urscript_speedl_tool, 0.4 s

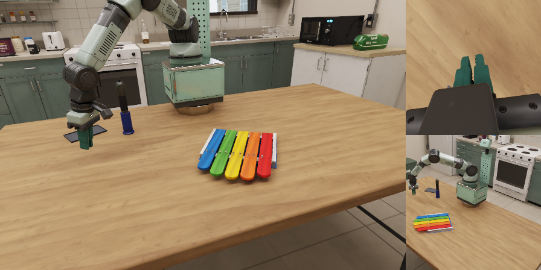R -392 359 711, -18 98 3, 18 0 98, 8. Camera 431, -2 43 90, 100 4 0

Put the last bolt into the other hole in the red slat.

speedl(in_tool([0.061, 0.055, 0.015, -0.14, 0.08, 0.68]), a=5)
rq_move(230)
